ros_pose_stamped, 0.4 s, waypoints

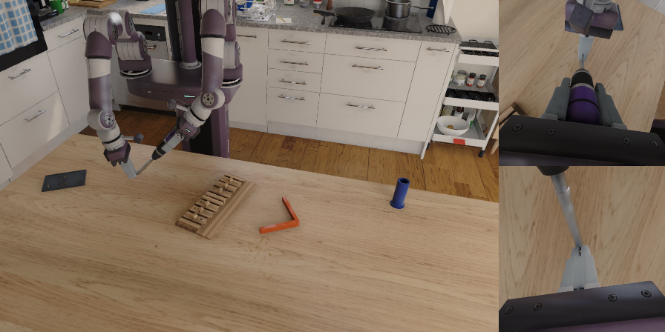R 462 -40 88, -7 24 -97, 94 34 1, 2. L 416 87 198, 24 -67 -70, -95 -33 -2, 36. Base. Camera 1397 602 876, -79 -19 -58, -23 97 0
right_pose: {position: {x: 0.4622, y: -0.0397, z: 0.0879}, orientation: {x: -0.570, y: -0.812, z: -0.076, w: 0.099}}
right_gripper: {position: 0.0017}
left_pose: {position: {x: 0.4162, y: 0.0870, z: 0.1975}, orientation: {x: 0.749, y: -0.538, z: 0.319, w: 0.217}}
left_gripper: {position: 0.0356}
base: {forward: 0.0000, left: 0.0000, turn_left: 0.000}

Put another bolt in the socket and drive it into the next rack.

right_pose: {position: {x: 0.4618, y: -0.0375, z: 0.0880}, orientation: {x: -0.570, y: -0.812, z: -0.076, w: 0.100}}
right_gripper: {position: 0.0004}
left_pose: {position: {x: 0.4167, y: 0.0864, z: 0.1976}, orientation: {x: 0.661, y: -0.644, z: 0.347, w: 0.167}}
left_gripper: {position: 0.0256}
base: {forward: 0.0000, left: -0.0001, turn_left: 0.000}
